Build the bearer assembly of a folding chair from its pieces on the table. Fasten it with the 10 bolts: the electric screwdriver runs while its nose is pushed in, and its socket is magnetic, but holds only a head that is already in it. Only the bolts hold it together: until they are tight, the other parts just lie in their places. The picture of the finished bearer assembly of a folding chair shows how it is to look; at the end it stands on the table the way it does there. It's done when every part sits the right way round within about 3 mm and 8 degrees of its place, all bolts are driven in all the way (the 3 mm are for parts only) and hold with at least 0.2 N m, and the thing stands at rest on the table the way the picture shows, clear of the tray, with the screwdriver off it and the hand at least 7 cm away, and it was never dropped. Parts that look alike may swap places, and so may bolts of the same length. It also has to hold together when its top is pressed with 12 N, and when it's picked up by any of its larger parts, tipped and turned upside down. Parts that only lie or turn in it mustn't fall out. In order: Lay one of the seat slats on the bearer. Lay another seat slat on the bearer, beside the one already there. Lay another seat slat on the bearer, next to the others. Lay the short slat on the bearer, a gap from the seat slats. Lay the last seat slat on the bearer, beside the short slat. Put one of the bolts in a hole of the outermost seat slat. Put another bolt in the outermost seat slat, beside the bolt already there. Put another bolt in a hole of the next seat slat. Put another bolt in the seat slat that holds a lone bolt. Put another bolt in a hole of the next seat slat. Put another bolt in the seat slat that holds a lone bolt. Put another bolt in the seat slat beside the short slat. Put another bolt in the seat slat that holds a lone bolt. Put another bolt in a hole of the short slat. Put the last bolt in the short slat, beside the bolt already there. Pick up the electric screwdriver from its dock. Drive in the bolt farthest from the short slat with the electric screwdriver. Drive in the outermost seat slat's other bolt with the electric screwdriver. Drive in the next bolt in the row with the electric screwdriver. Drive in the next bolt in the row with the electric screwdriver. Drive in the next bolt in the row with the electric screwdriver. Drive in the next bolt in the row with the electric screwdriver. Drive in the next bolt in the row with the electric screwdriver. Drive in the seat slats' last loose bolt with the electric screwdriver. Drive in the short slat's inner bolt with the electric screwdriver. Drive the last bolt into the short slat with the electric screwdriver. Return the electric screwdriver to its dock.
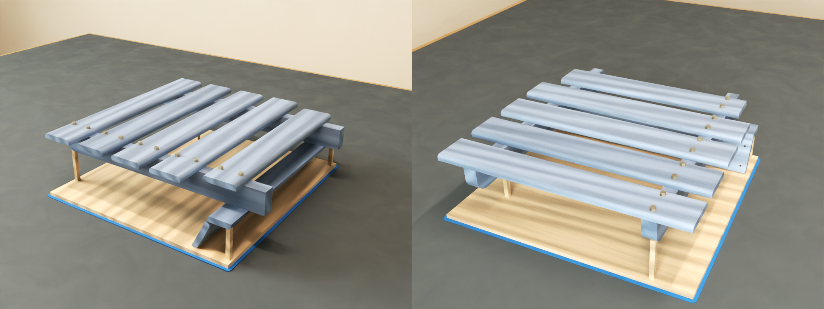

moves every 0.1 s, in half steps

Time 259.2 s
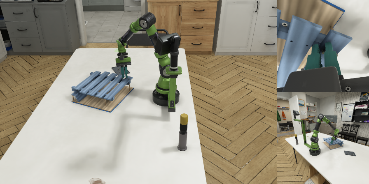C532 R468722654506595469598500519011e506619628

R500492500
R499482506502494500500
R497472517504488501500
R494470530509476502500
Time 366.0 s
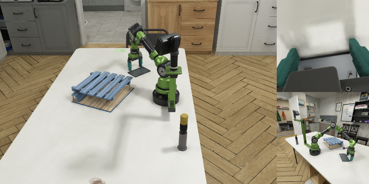C532 R483745734499600501578500563092e488646668

hold
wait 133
R504500497
R502496498500502498500
R502486498500506498500
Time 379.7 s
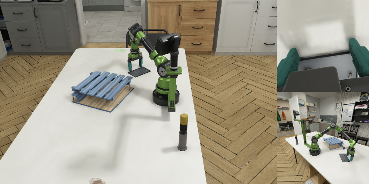C532 R483745734500600501578500563092e488646668

R500478498498510498500
R501478496498522500500
R503482493500534500500
R504488491500544500500
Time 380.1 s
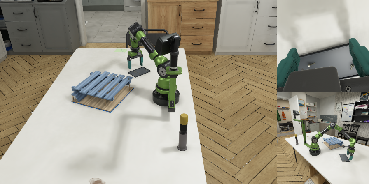C532 R484740733500600500587500549092e488644665

R503494493500552500500e480506484
R505498493500556500500
R504498491502558500500
R505498493502558500500
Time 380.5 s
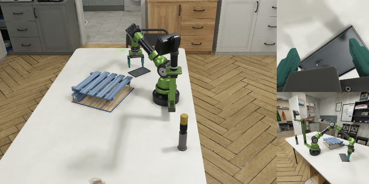C532 R484739731500600501599500511092e484645662

R503498493502558500496
R503498493502558500500
R503500493502558500490
R505500493502558500500
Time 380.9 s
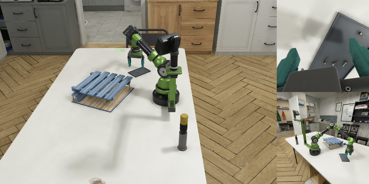C532 R485739729501600502594500467088e480647659

R505498493502558500487
R503498493502556498500e474520483
R505500493502556498492
R505500493504558497500
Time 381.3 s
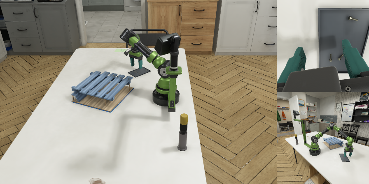C532 R486739728503600503572500431067e475650656

R505498493504558497493
R504498491501558496500
R505498493501558496492
R505498493501558496500
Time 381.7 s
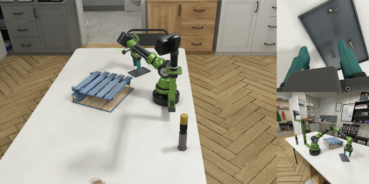C532 R487738726507600502536500407052e471655653

R504498491501558496493
R504500491501556494500e479532490
R504500491501556494492
R506498491501558494500
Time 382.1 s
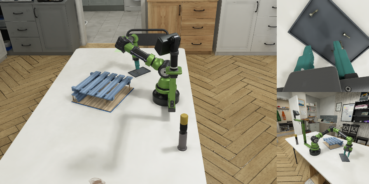C532 R488738725511599500499500400038e467661651

R506498491499558494492
R504498491497558495500
R506498491496558493493
R504498489496556493500
